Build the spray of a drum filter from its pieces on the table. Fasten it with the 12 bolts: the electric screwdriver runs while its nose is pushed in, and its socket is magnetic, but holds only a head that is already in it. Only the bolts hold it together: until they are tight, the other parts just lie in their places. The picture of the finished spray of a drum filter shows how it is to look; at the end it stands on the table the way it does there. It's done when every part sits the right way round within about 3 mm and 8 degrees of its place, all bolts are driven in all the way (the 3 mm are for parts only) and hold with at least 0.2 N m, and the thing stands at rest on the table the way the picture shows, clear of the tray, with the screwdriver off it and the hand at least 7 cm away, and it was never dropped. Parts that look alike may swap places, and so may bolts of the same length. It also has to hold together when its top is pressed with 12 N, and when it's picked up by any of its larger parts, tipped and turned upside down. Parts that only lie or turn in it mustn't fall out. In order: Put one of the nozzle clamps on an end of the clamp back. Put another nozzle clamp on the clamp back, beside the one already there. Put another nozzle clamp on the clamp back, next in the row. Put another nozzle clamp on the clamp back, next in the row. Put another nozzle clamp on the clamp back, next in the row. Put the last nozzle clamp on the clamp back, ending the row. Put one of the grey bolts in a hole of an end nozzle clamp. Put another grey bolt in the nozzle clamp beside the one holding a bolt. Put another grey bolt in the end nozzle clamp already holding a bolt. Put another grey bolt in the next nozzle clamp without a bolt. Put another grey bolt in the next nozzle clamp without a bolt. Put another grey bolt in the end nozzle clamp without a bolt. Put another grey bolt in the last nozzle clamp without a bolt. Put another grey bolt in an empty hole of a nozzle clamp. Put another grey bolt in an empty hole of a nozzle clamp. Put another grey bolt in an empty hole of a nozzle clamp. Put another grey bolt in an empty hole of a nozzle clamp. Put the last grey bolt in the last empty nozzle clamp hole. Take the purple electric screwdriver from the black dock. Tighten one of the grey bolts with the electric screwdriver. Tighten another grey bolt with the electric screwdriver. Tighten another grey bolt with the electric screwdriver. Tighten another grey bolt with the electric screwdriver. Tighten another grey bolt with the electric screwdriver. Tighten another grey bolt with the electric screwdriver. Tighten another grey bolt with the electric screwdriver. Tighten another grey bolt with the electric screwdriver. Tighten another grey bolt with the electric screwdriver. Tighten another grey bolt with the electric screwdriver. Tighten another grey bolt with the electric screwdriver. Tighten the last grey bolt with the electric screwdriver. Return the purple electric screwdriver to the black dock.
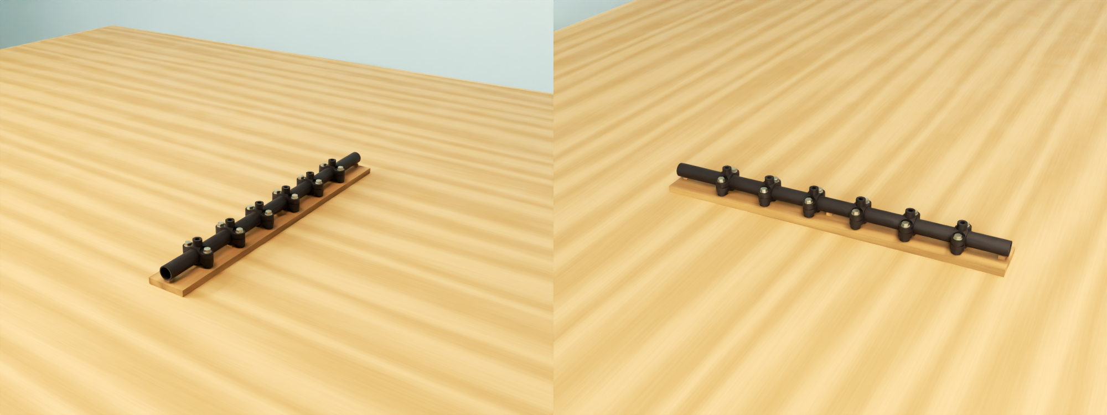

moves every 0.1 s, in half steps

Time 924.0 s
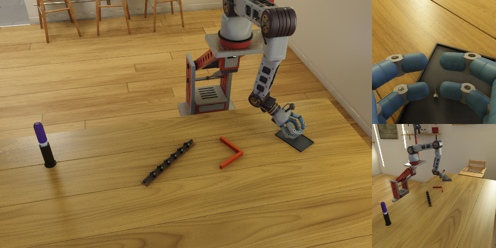C540 R632770563577552462453504412011t518486630i518514630m482514630r482486630e587644574

R494508502
R498510502
R500510502
hold
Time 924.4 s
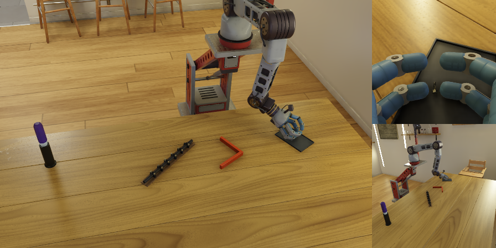C540 R631772564577552462453504412011t518486630i518514630m482514630r482486630e586646573

R500504500
R500504500
R500504500
R500504500
hold
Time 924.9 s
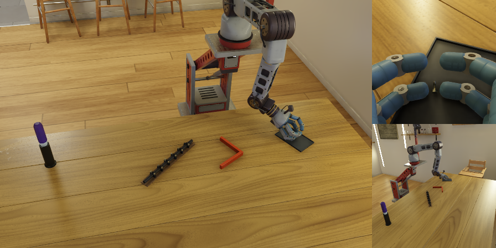C540 R631773563577552462453504412011t518486630i518514630m482514630r482486630e586647573

R500500500
hold
hold
hold
hold
hold
hold
hold
Rm500501501
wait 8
R500502500
R500504502t500502500i500498500m500498500r500502500
Rt500505500i500495500m500495500r500505500
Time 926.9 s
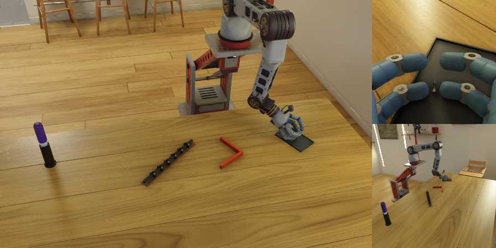C540 R631773563577552462453504412011t518487630i518514630m482514631r482486630e586646573

hold
Rt500504500i500495500m500495500r500505500
R500504500t500503500i500495500m500495500r500505500
Rt500503500i500495500m500495500r500505500
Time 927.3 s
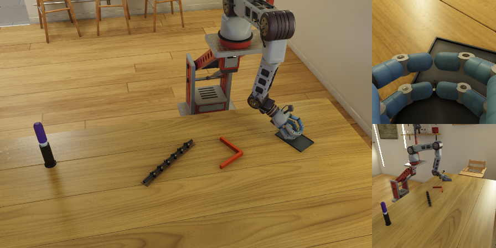C540 R631773564577552462453504412000t518492630i518508631m482509631r482491631e586646573

Rt500504500m500501500r500500499
Rt500500499i500498499m500498499r500502498
Rt500502498i500495497m500495497r500505497
Ri500495496
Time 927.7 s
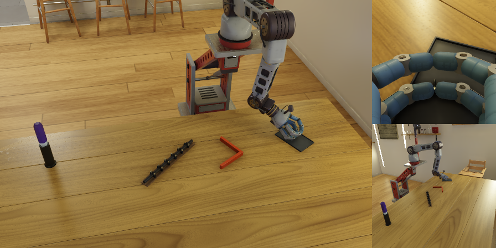C540 R631773563577552462453504412000t518493630i518506631m482508630r482492630e586646573

Rt500503498i500495497m500494498r500506498
hold
hold
hold
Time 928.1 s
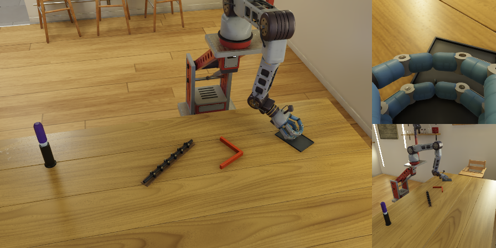C540 R631773563577552462453504412000t518493630i518505630m482508630r482493630e586646573

hold
R500500500
hold
R502498500m500495497
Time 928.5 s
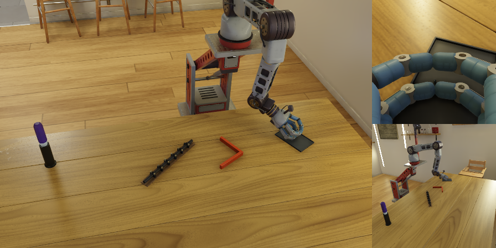C540 R631772563577552462453504412000t518493630i518505630m482508631r482493630e586646573

R502496502m500495497
hold
Rt500503498i500495497m500494497r500505497
Ri500494496m500493496r500506496
Rt500504498i500493496r500507496
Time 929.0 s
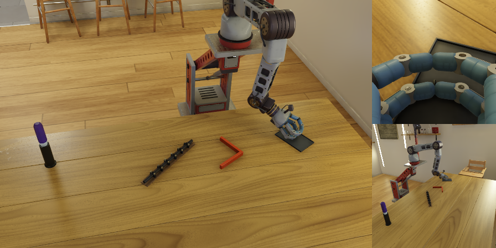C540 R631772564577552462453504412000t518493630i518505630m482507630r482494630e586646573

Rt500504497m500492495r500508495
Ri500493496
R498500496498498500500t500503498i500495497m500493496r500506496
R496500492494494504500m500494497r500505497
R496502492492494504500t500502499i500496498m500495497r500504497
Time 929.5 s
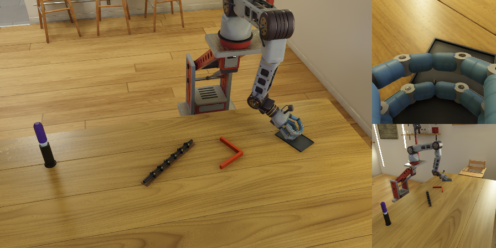C540 R631772563577552463456501410000t518493630i518505630m482507630r482493630e586646573

R498502496i500497498m500496497
R498504498m500496498r500503498
R498504500t500502499
R500504500t500501499i500497498m500497498
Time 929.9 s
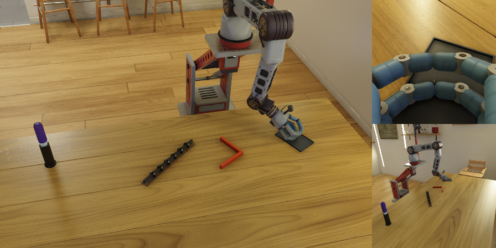C540 R631773562577552462456500410000t518493630i518505630m482507630r482493630e585646573

R500506500i500497499
hold
Ri500498499m500497499
Rr500503499
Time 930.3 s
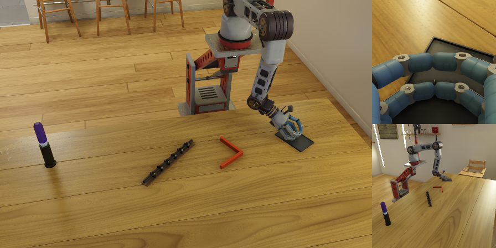C540 R631773562577552462456500410000t518492630i518505630m482507630r482493630e585647573

R500502500
R500500500t500502500
R500498500
R500496500
hold
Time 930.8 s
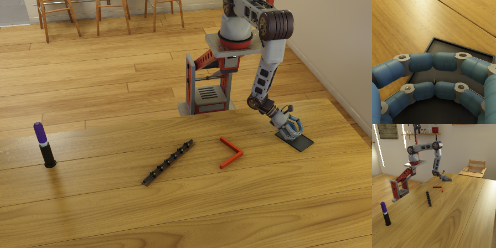C540 R631772562577552462456500410000t518493630i518506630m482507630r482493630e585646573

R500498500t500501499
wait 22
Rt500502499i500496498m500496498r500504498
R498496500t500506496i500491494m500490494r500510494
R494490500498498502500t500510493i500485489m500485489r500515489
R478482498492492506500t500511493i500484489m500483488r500517488
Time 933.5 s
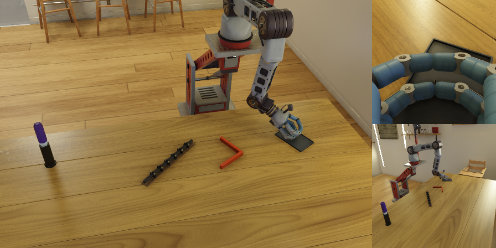C540 R630771562577552463457499410000t518494629i518504629m482507630r482493630e585645573

R460480495486486510500
R436480495480478514500
R420480495474472518500
R406482494470468520500
